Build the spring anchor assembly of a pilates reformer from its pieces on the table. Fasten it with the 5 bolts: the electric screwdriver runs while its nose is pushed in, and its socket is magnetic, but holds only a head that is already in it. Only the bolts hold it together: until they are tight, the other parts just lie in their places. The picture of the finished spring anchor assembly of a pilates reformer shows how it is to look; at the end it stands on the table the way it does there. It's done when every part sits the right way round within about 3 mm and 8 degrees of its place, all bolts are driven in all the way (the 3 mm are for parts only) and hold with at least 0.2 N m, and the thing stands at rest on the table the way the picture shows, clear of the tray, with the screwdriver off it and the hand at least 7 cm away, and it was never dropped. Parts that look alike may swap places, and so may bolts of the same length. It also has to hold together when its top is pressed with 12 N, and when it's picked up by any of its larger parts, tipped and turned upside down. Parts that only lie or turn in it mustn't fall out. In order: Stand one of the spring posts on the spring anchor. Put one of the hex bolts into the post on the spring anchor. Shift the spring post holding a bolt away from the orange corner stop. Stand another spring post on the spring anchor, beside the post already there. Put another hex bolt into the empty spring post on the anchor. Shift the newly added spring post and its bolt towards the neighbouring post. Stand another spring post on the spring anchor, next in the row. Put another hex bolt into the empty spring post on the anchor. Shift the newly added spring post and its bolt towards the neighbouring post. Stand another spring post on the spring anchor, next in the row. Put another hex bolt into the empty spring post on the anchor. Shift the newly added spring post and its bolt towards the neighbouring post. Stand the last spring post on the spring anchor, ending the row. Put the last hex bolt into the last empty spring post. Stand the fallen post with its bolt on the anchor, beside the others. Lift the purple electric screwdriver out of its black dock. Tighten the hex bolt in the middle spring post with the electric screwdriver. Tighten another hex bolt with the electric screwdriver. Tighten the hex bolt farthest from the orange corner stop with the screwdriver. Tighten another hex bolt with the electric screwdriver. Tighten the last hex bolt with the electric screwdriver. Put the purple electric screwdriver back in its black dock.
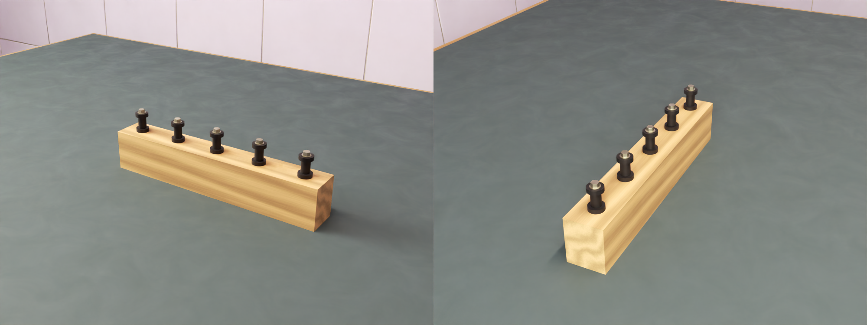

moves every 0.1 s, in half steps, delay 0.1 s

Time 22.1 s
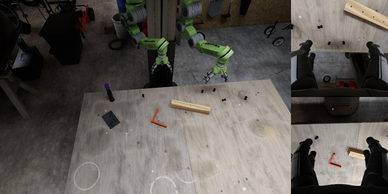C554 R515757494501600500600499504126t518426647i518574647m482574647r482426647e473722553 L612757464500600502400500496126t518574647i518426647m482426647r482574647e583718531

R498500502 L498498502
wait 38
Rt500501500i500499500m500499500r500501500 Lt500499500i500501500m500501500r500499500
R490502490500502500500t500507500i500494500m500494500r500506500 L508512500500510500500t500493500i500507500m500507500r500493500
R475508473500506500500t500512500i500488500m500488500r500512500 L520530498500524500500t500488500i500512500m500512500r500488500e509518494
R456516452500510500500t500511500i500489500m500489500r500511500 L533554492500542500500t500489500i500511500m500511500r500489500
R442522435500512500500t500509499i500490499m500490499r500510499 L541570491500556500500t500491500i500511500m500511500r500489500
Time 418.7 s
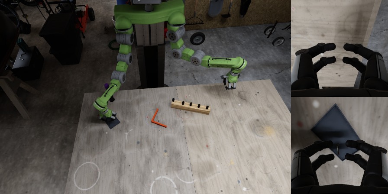C554 R404811420502600508600499497026t518479631i518521631m482521631r482479631e428761488 L646787471502600501495499600016t518516631i518484631m482484631r482516631e589747515

R494538508501500514500i500495500m500495500r500505500
R495540505500500510500t500498500i500499500m500499500r500501500
R497532505499500506500t500500499i500496498m500496498r500504498
R499522504t500503497i500493496m500493496r500507496
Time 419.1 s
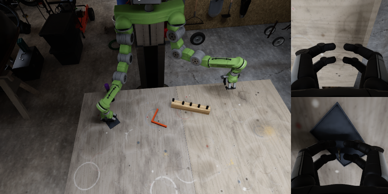C554 R404817421494599509600506498015t518485631i518516631m482516631r482484631e430764489 L646787471502600501495499600016t518516631i518484631m482484631r482516631e589747515

R500512502t500507497i500490495m500490495r500510495
R500504500i500492496m500492496r500509496
Rt500504499i500494498m500494498
Rt500497503i500506504m500506504r500494504
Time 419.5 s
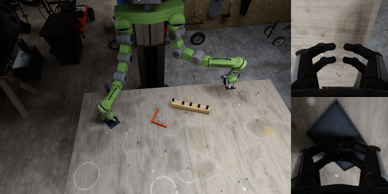C554 R404821421493599509600507498002t518490628i518508626m482508626r482493626e431766490 L646787471502600501495499600016t518516631i518484631m482484631r482516631e589747515

Ri500507505
Rm500506504
R498500502
hold
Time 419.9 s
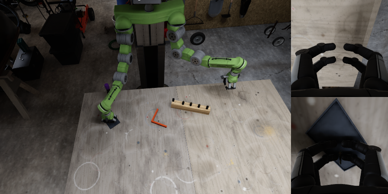C554 R404821421493599509600507498009t518487630i518512630m482513630r482488630e431766490 L646787471502600501495499600016t518516631i518484631m482484631r482516631e589747515

Rt500505500i500497500m500497500r500503500
Rt500506500i500495500m500495500r500504500
Rr500505500
Rt500504500i500495500m500495500r500505500
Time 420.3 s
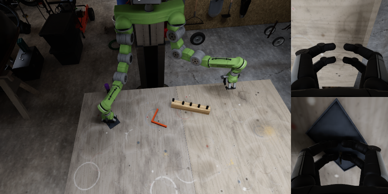C554 R403821421493599509600507498004t518491631i518511630m482511630r482489630e431766490 L646787471502600501495499600016t518516631i518484631m482484631r482516631e589747515

Rt500504500i500495500m500495500r500505500
Rt500499499i500499499m500499499r500501499
Rt500500498i500497497m500496497r500503497
Rt500501498i500496497r500504497
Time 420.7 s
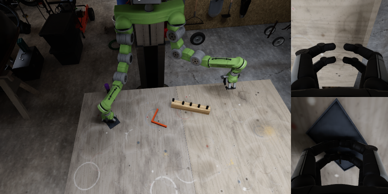C554 R403821421493599509600507498000t518493631i518507631m482508631r482492631e431766490 L646787471502600501495499600016t518516631i518484631m482484631r482516631e589747515

Rt500503498i500495497m500495497r500505497
Rt500503499i500496498r500505498
hold
hold
hold
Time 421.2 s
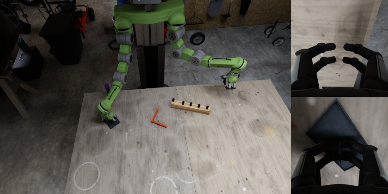C554 R403821421493599509600507498000t518494630i518506629m482508630r482492630e431766490 L646787471502600501495499600016t518516631i518484631m482484631r482516631e589747515

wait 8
R498496502
R500488502
R502478502
R512470497500502498500
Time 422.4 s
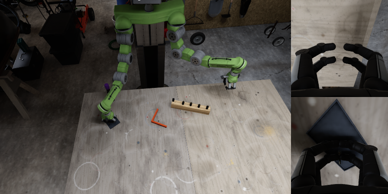C554 R403820421493599509600507498000t518494630i518506629m482508630r482492630e431766490 L646787471502600501495499600016t518516631i518484631m482484631r482516631e589747515

R525470494499506494500
R543472490498508490500
R557476489497510486500
R571478486496514482500
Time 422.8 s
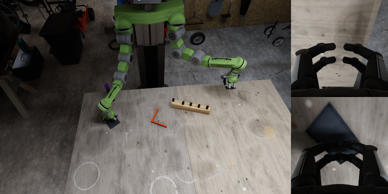C554 R409814419497600508600504494000t518494630i518506629m482508630r482492630e432763489 L646787471502600501495499600016t518516631i518484631m482484631r482516631e589747515

R580478484496516480500
R589480486497518478500
R593482487499518476500
R596482490501520475500
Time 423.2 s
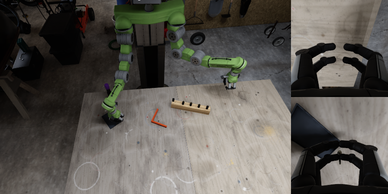C554 R425810416510599505598491483000t518494630i518506629m482508630r482493630e435760489 L646787471502600501495499600016t518516631i518484631m482484631r482516631e589747515

R599480494502520475500
R600478498504520474500e520494499
R601476502506518474500
R599478504508518473500
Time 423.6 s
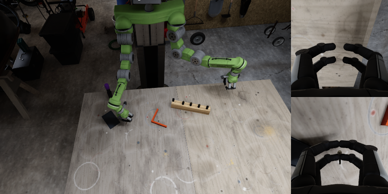C554 R446806414527596503592476470000t518494630i518506629m482508630r482493630e440758488 L646787471502600501495499600016t518516631i518484631m482484631r482516631e589747515

R599478504510518473500
R598478506512518473500
R597476511514518472500
R598476517519518473500
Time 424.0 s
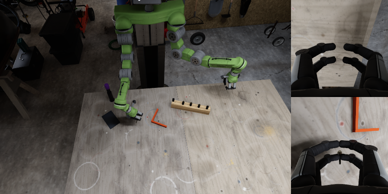C554 R467802415544590505582463456000t518494630i518506629m482508630r482493630e444756489 L646787471502600501495499600016t518516631i518484631m482484631r482516631e589747515

R599478521520516473500
R598478523523516474500
R596478525525516474500e523502501
R597476529527514475500
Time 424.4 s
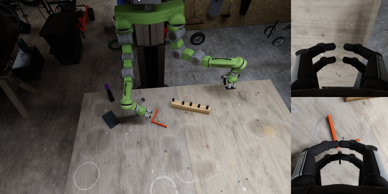C554 R488798419560580511568457441000t518494630i518506629m482508630r482493630e449754489 L647787471502600501495499600016t518516631i518484631m482484631r482516631e589747515

R596478536529512475500
R595476540532512476500
R593478547536510477500
R591478549538508477500
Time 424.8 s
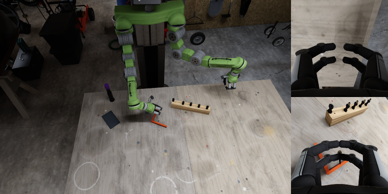C554 R509793426573566520555460427000t518494630i518506629m482508630r482493630e454754490 L647787471502600501495499600016t518516631i518484631m482484631r482516631e589747515

R590478551540508479500
R586478552545506480500
R580478556547504481500
R570480556545502482500
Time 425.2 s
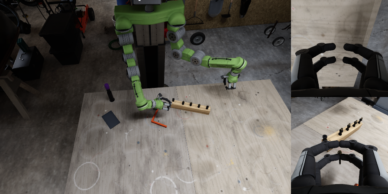C554 R528788437582547532546477414000t518494630i518506629m482508630r482493630e460753492 L647787471502600501495499600016t518516631i518484631m482484631r482516631e589747515

R557488551540502485500
R537504537528500489500
R519516520517500494500
R506514509
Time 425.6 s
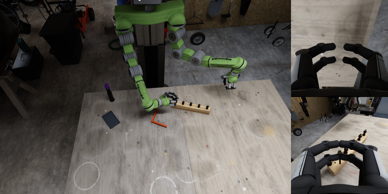C554 R541786447587529541544497410000t518494630i518506629m482508630r482493630e464754493 L647787471502600501495499600016t518516631i518484631m482484631r482516631e589747515

hold
hold
hold
hold
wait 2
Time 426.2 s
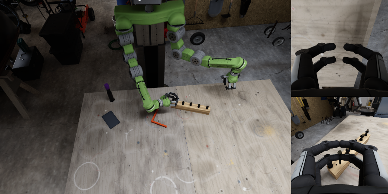C554 R542788448587526542544499410000t518494630i518506629m482508630r482493630e464755493 L647787471502600501495499600016t518516631i518484631m482484631r482516631e589747515

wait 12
R497498505
R495498513
R491498523
R488498529
R489498531
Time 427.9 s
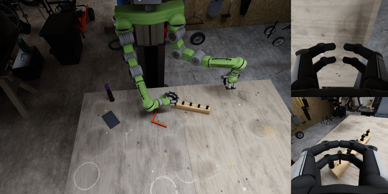C554 R541788450587527542544499410000t518494630i518506629m482508630r482493630e463756495 L647787471502600501495499600016t518516631i518484631m482484631r482516631e589747515

R491500531
R492502527
R496504519
R500506510
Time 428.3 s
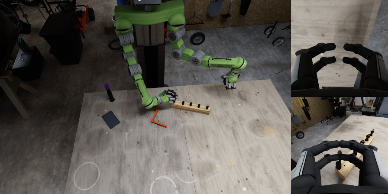C554 R540788456587527542543499410000t518494630i518506629m482508630r482493630e461758501 L646787471502600501495499600016t518516631i518484631m482484631r482516631e589747515

hold
R498500502
hold
hold
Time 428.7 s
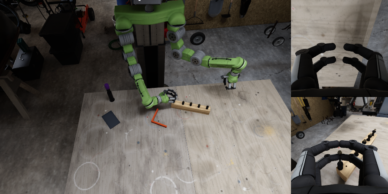C554 R540789457587526542544499410000t518494630i518506629m482508630r482493630e461759502 L647787471502600501495499600016t518516631i518484631m482484631r482516631e589747515

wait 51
R498500502
R500502502
R500506502
R500506502
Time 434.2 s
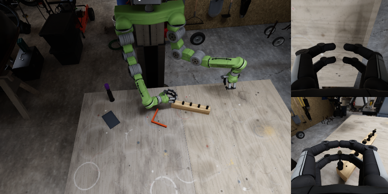C554 R540789457587526542544499410000t518494630i518506629m482508630r482493630e462759502 L646787471502600501495499600016t518516631i518484631m482484631r482516631e589747515

R501504504
R503504503
hold
R498504502
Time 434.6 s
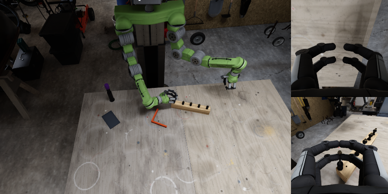C554 R541791457587526542544499410000t518494630i518506629m482508630r482493630e462759502 L646787471502600501495499600016t518516631i518484631m482484631r482516631e589747515

R498502502
R498502502
R498500500
hold
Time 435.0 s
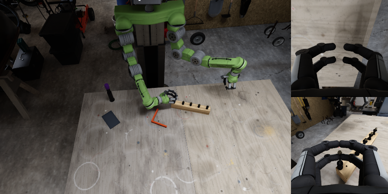C554 R541792457587526542544499410000t518494630i518506629m482508630r482493630e462759502 L646787471502600501495499600016t518516631i518484631m482484631r482516631e589747515

hold
hold
hold
hold
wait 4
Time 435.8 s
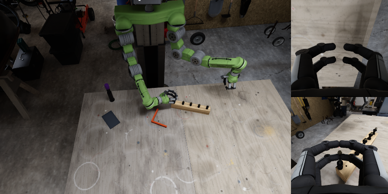C554 R541792457587526542544499410000t518494630i518506629m482508630r482493630e462759501 L646787471502600501495499600016t518516631i518484631m482484631r482516631e589747515

hold
hold
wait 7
R497498503502500498500
R494500499504500491500
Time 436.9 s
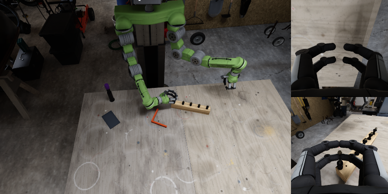C554 R541792457587526542544499410000t518494630i518506629m482508630r482493630e462759501 L646787471502600501495499600016t518516631i518484631m482484631r482516631e589747515

R491500498509500484500
R489500496510500479500
R489502496510500479500
R489504498510500479500
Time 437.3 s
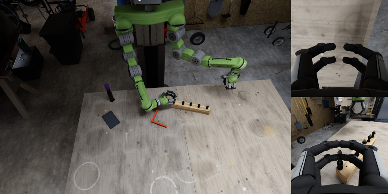C554 R540792456589514543544499410000t518494630i518506629m482508630r482493630e462760499 L646787471502600501495499600016t518516631i518484631m482484631r482516631e589747515

R492508500510500481500
R492512500507500484500e501516485
R494514499504502491500
R496512501501500496500
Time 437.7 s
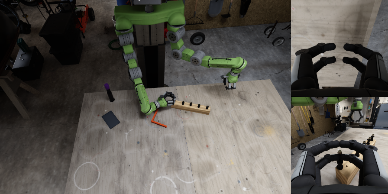C554 R538794456590501544544499410000t518494630i518506629m482508630r482493630e462762496 L646787471502600501495499600016t518516631i518484631m482484631r482516631e589747515

R497508503e501510496
hold
Rt500501499i500497499m500496498r500504498
Rt500497500i500503500m500501499r500499499
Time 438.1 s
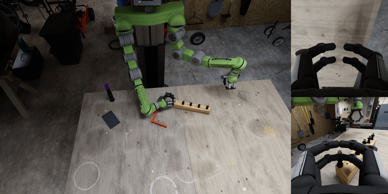C554 R538795456590500544544499410000t518494630i518506629m482508630r482493630e461765496 L646787471502600501495499600016t518516631i518484631m482484631r482516631e589748514

Rt500490501i500510501m500508500r500491500
Rt500488502i500513501m500511501r500488501
Rt500490501m500510501
hold
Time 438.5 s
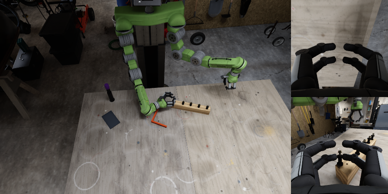C554 R538795456590500544544499410016t518483631i518516630m482516630r482484630e461765496 L646787471502600501495499600016t518516631i518484631m482484631r482516631e589748514

Rr500498500
hold
hold
hold
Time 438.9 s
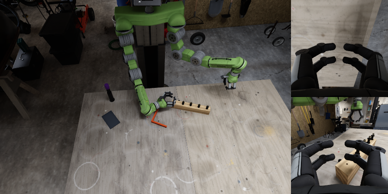C554 R538795456590500544544499410023t518480631i518519631m482519631r482481631e461765496 L646787471502600501495499600016t518516631i518484631m482484631r482516631e589748514

R500502502
R501508504
R503514503
R503520503
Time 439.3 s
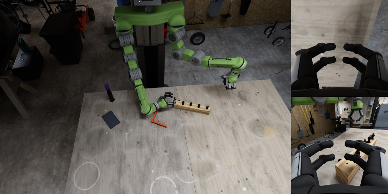C554 R539796456590500544544499410023t518480631i518519631m482519631r482481631e462765496 L646787471502600501495499600016t518516631i518484631m482484631r482516631e589748514

R505522505500500502500
R503518505
R500510502
R498504502
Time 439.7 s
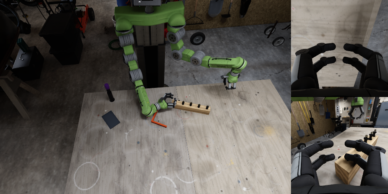C554 R540801456590500544544500410023t518480631i518519631m482519631r482481631e463766495 L647787471502600501495499600016t518516631i518484631m482484631r482516631e589748514

hold
hold
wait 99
R496498501
R485494495
